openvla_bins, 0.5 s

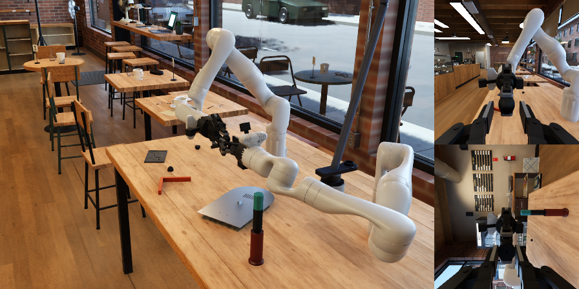R 21 -25 1519, 45 32 -84, 0 93 36, 27. L 43 -10 1477, -44 -32 84, 90 -16 41, 42. Camera 1576, 0 -94 -35

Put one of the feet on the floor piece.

128 128 128 128 128 128 2 128 127 130 128 128 128 7
